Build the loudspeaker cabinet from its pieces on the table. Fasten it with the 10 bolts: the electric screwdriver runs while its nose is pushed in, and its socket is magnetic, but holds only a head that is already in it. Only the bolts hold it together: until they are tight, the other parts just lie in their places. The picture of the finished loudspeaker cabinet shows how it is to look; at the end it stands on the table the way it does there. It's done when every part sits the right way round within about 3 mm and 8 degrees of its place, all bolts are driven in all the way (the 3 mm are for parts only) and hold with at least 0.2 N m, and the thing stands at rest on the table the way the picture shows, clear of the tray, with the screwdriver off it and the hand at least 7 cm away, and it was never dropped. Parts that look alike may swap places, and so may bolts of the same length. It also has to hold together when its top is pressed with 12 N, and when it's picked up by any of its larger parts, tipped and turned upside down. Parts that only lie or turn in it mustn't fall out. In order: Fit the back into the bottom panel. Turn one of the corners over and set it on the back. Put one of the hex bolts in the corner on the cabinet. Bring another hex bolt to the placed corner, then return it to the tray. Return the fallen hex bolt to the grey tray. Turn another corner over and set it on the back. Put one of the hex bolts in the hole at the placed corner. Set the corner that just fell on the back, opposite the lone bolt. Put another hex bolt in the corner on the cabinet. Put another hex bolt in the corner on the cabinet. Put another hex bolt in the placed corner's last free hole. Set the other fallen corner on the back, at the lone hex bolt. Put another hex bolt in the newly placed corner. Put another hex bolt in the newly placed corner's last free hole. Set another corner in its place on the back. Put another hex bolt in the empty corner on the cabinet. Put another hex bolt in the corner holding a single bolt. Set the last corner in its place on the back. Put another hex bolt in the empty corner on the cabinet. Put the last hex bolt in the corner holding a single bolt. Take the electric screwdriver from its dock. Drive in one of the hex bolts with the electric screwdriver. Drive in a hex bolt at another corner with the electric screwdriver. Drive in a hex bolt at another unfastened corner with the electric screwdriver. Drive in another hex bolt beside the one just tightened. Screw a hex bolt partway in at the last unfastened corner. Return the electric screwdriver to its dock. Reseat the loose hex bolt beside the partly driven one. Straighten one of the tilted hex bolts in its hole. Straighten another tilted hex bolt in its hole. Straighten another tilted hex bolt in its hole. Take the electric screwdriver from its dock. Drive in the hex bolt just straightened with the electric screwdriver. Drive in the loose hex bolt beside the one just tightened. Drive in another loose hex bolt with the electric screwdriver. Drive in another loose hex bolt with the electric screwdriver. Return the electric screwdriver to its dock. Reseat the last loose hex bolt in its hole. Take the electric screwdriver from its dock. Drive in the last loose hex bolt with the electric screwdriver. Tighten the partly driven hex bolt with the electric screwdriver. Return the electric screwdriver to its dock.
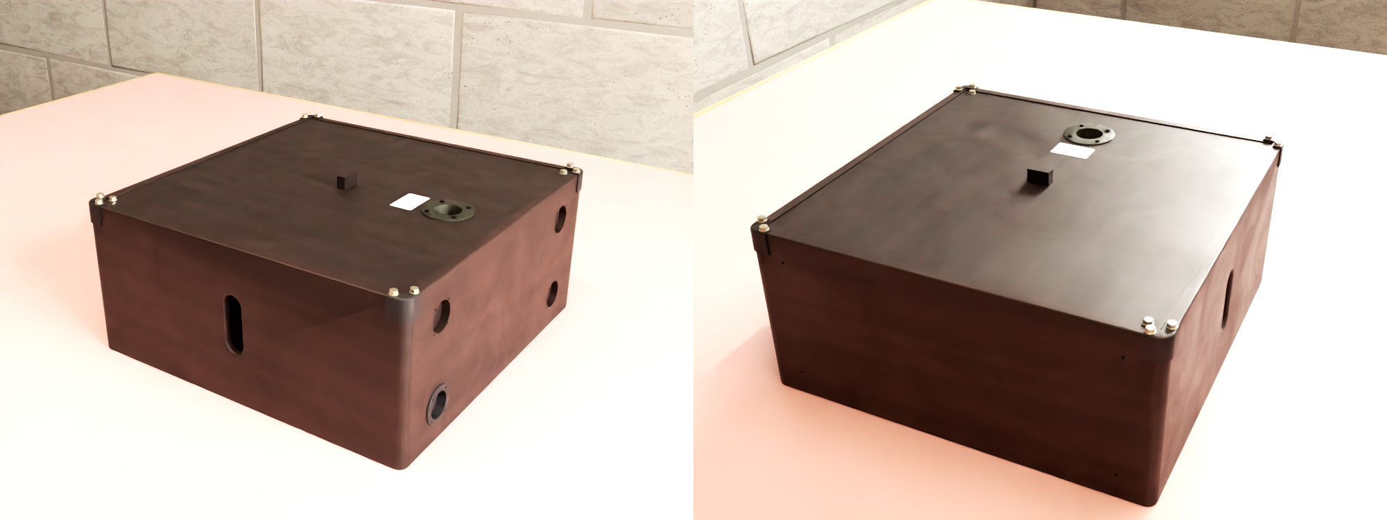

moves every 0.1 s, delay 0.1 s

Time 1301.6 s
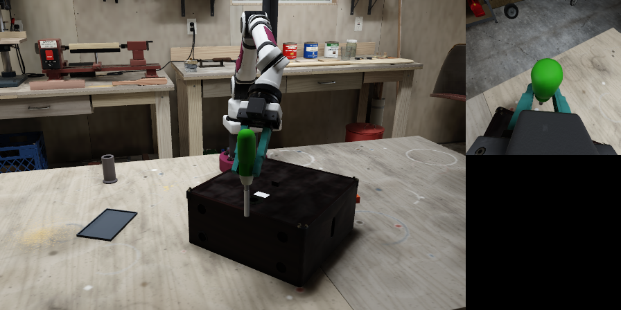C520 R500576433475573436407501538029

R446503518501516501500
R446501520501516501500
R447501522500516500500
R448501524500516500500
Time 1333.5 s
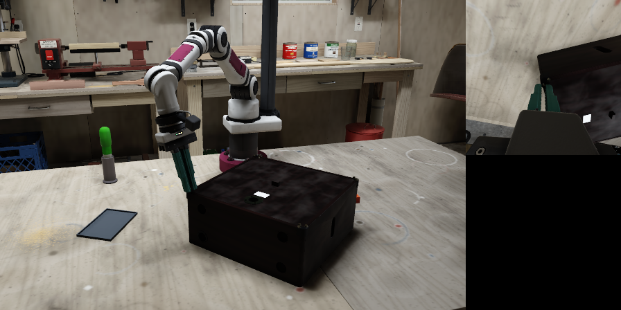C520 R472601470522597493578487561006

R500500500500500504500
R500500500501500503500
R500500500501500503500
R500500500500500504500
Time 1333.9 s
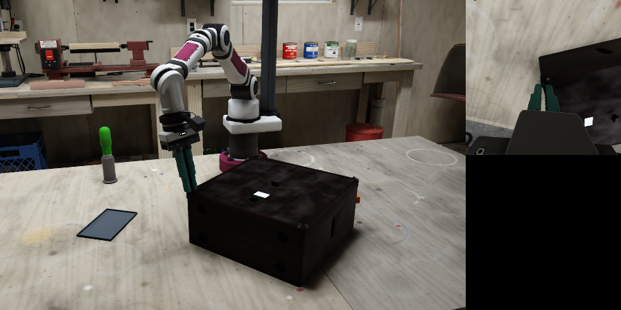C520 R472601470517598493579490561006

R500500500500500504500
R500500500501500503500
R500500500501500502500
R501500500500500502500
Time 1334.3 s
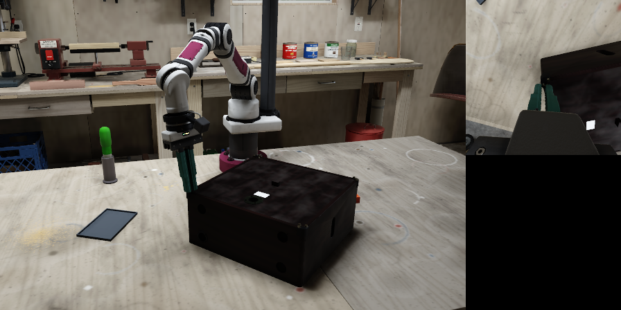C520 R472601470512599494579494561006

R501500500500500503500
R500500500500500503500
R500500500500500502500
R500500500500500502500
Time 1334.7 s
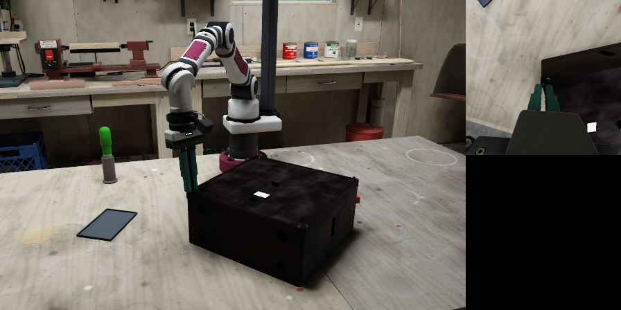C520 R472602470508599494579497561006

R500500500501500502500
R501499500501500502500
R501500500500500502500
hold
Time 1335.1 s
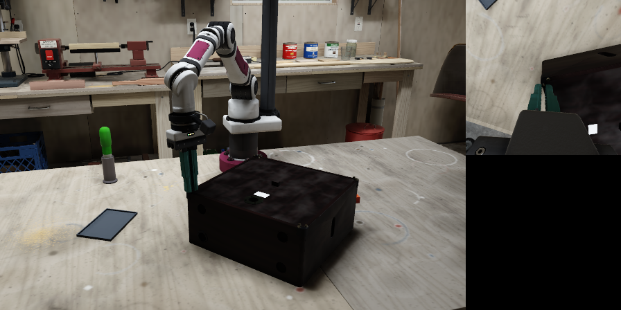C520 R473601470505600495579499561006

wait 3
R500501500
hold
hold
R500501499
hold
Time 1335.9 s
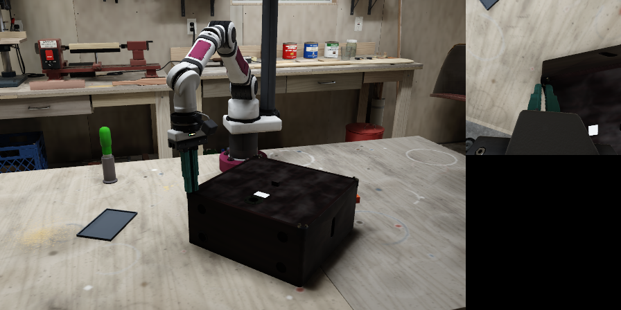C520 R473602470504600495579500561006

R500502500
hold
hold
hold
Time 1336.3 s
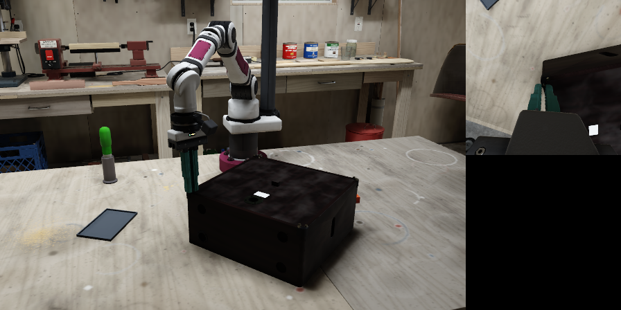C520 R473602470504600495579500561006

hold
hold
R500502500500500500514
R500502500500500500504
hold
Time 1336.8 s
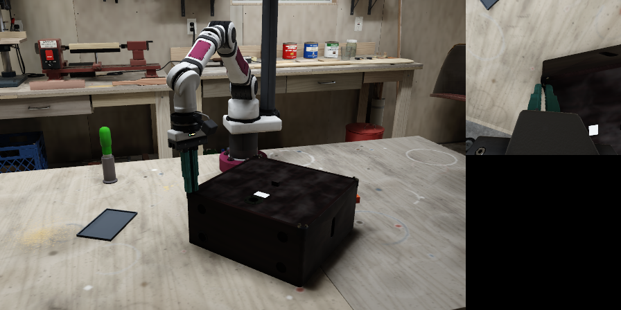C520 R473602470504600494579500561006

hold
hold
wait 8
R500499500
R500498500
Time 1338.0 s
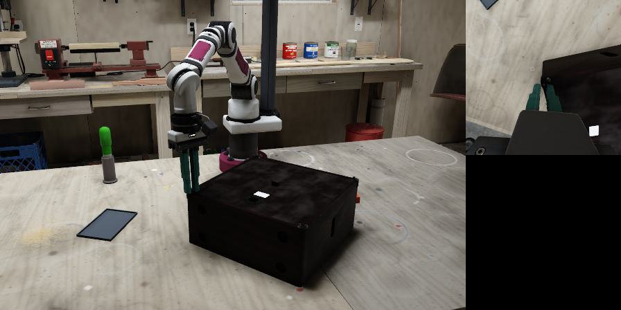C520 R473602470504600495579500561010

R500496500
R500495500
R500495501
R500495501
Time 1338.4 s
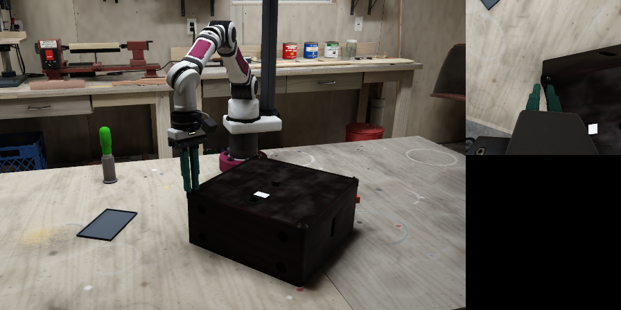C520 R473601470504600494579500561010

hold
R500499500
hold
hold
hold
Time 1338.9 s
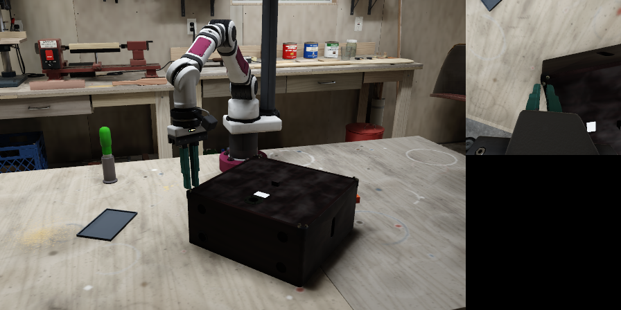C520 R473599470504600495579500561010

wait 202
R500500500500500502500
R500501500499501505500
R501502500498502508500
R500502500497502510500
R500502500497502509500
